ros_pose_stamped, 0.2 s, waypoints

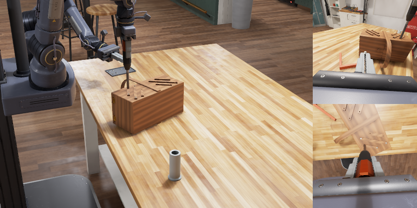R 375 -209 1075, 0 0 -100, 0 -100 0, 32. L 434 88 938, 49 -85 -17, -87 -50 0, 2. Base. Camera -83 -1859 1673, 30 85 -44, 94 -34 -1
right_pose: {position: {x: 0.3749, y: -0.2095, z: 1.0747}, orientation: {x: 1.000, y: 0.002, z: -0.001, w: 0.002}}
right_gripper: {position: 0.0316}
left_pose: {position: {x: 0.4342, y: 0.0877, z: 0.9378}, orientation: {x: 0.663, y: -0.383, z: 0.557, w: 0.321}}
left_gripper: {position: 0.0018}
base: {forward: 0.0000, left: 0.0000, turn_left: 0.000}

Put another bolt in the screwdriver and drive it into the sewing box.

right_pose: {position: {x: 0.3749, y: -0.2095, z: 1.0747}, orientation: {x: 1.000, y: 0.024, z: -0.002, w: 0.002}}
right_gripper: {position: 0.0007}
left_pose: {position: {x: 0.4348, y: 0.0884, z: 0.9375}, orientation: {x: 0.663, y: -0.384, z: 0.557, w: 0.320}}
left_gripper: {position: 0.0000}
base: {forward: 0.0000, left: -0.0001, turn_left: 0.000}
